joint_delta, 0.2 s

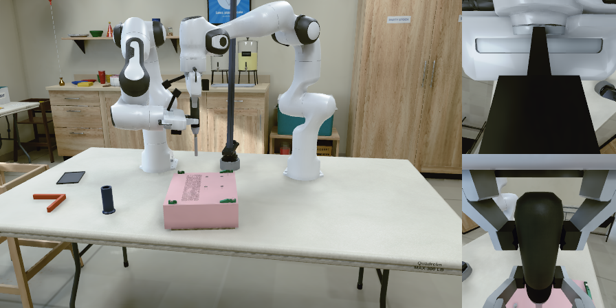R joints -16 7 32 129 80 87 -135, 479 -40 344, -34 94 -9, 94 34 0, 32. L joints 22 3 22 105 0 71 -26, 479 -39 405, 1 -2 -100, -94 -34 0, 32. Camera 1748 316 617, -94 -17 -29, -17 99 -1

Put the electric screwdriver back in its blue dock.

R500500500500500500500469 L500500500499500502500468
